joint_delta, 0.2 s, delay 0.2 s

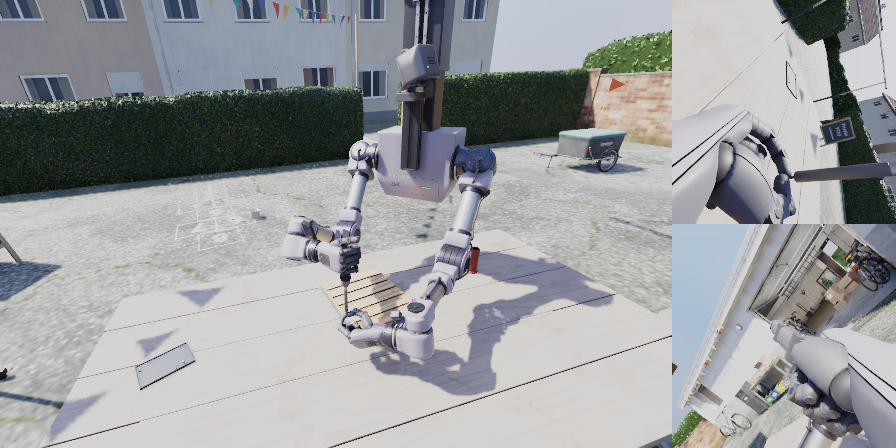R joints 37 -7 86 89 -91 32, 526 47 339, -67 74 5, 74 67 7, 0, tips 65 96 80, 21 35 64, 5 32 59, -11 29 54, -27 37 67. L joints 34 -2 61 78 -84 31, 569 -7 125, -46 -88 11, -78 46 43, 0, tips 15 -41 108, 21 -52 109, 5 -44 67, -12 -42 59, -28 -39 54. Torso joints 405. Base. Camera 1167 379 734, -76 -51 -41, -54 84 -5

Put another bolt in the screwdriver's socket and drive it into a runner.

R501500500499499499500t500500500i500502497m500504498r500501498l500501499 L500500500501500500500t501497499i500503498m500500500r500500499l500500500 B500500500
